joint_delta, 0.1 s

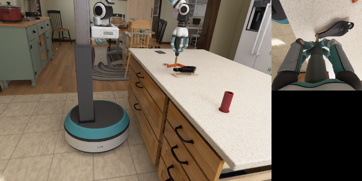R joints 38 39 87 -1 55 26, 530 -374 942, -2 0 -100, 44 -90 -1, 24, tips 0 -20 146, 20 -6 146, 12 16 145, -11 16 146, -18 -6 145. Torso joints 680. Base. Camera -66 -1501 1184, 25 88 -41, 97 -24 6

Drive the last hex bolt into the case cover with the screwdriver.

R500499500500501500485t496528480i457509460m481468471r519472476l541510463
